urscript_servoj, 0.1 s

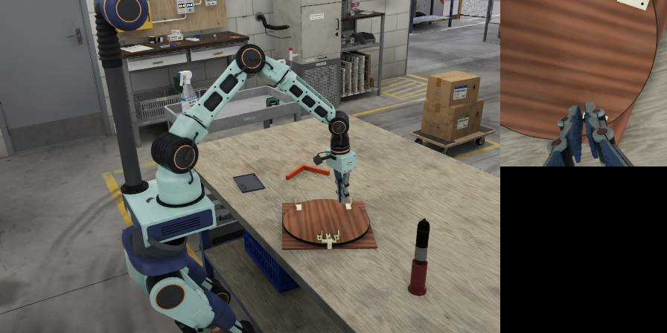R joints -15 49 -34 94 38 44 143, 582 -81 830, 8 0 -100, -1 100 0, 6. Torso joints 331. Base. Camera -314 -1274 1635, 38 83 -41, 90 -44 -6
servoj([-0.2589, 0.8497, -0.5892, 1.6394, 0.6675, 0.7727, 2.5038])
rq_move(243)
set_torso([0.331])
set_base([0.000, 0.000, 0.0000])

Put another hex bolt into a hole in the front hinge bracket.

servoj([-0.2530, 0.8662, -0.5859, 1.6178, 0.6700, 0.7777, 2.5080])
rq_move(242)
set_base([0.000, 0.000, -0.0001])
